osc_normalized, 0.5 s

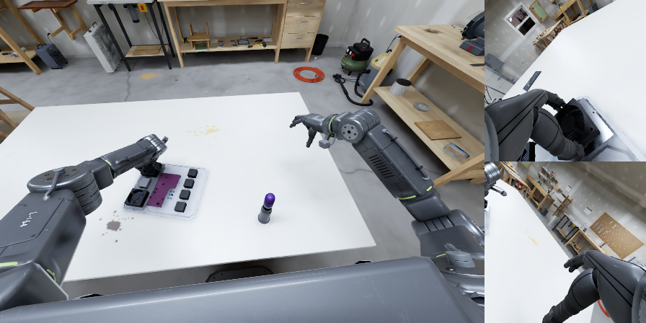R 542 -260 1007, 23 11 -97, 88 41 26, 80, tips 12 -7 104, 20 85 105, 5 85 105, -8 33 56, -18 33 50. L 602 358 799, -1 0 -100, -24 -97 1, 61, tips 13 -4 105, 20 -78 105, 6 -78 106, -8 -36 47, -18 -36 43. Base. Head -6 54. Camera 127 -8 1451, 58 -6 -81, -10 -99 0

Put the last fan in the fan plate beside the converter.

[0.000, 0.000, 0.000, 0.000, 0.000, 0.000, -0.98, 0.000, 0.000, 0.000, 0.000, 0.000, 0.000, 0.000, 0.000, 0.000, 0.000, 0.000, 0.000, 0.000, 0.000, 0.000, -0.004, 0.000, -0.030, 0.000, 0.000, 0.000, -0.15, 0.000, 0.000, 0.000, 0.000, 0.000, 0.000, 0.000, 0.000, 0.000, 0.000, 0.000, 0.000, 0.000, 0.000, 0.000, 0.000, 0.000, 0.000, 0.000, 0.000]
